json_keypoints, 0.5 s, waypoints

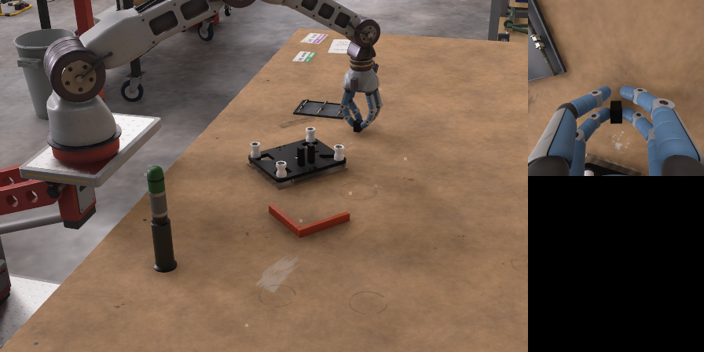R 866 468 32, 1 0 -100, 97 -23 1, 12, tips 18 -14 147, 18 14 146, -18 14 147, -18 -15 147. Base. Camera 1272 -1524 928, -29 84 -46, 95 31 -4
{"arm": {"points": [864.4, 467.2, 152.5, 850.7, 471.3, 32.3, 881.6, 464.1, 32.7], "thumb": [18.5, -13.9, 146.8], "index": [18.4, 13.9, 146.4], "middle": [-18.4, 14.5, 146.7], "ring": [-18.4, -14.8, 146.9]}, "base": [0.0, 0.0, 0.000]}

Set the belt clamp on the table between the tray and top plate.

{"arm": {"points": [862.4, 466.5, 144.2, 850.6, 470.6, 23.8, 881.9, 463.3, 24.8], "thumb": [18.4, -14.4, 146.9], "index": [18.4, 14.4, 146.6], "middle": [-18.4, 4.9, 143.1], "ring": [-18.4, -3.7, 142.9]}}
